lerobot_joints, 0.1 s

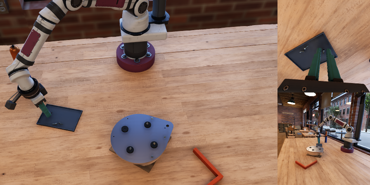R joints 54 56 76 -18 65 163, 269 -370 26, -8 12 -99, -82 -58 0, 14. Camera 985 -111 954, -64 8 -77, 12 99 0
{"j1.pos": 54.1, "j2.pos": 55.9, "j3.pos": 76.4, "j4.pos": -17.8, "j5.pos": 65.5, "j6.pos": 162.7, "grip.pos": 18}

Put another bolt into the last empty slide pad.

{"j1.pos": 54.1, "j2.pos": 56.1, "j3.pos": 76.6, "j4.pos": -17.7, "j5.pos": 65.1, "j6.pos": 162.8, "grip.pos": 13}
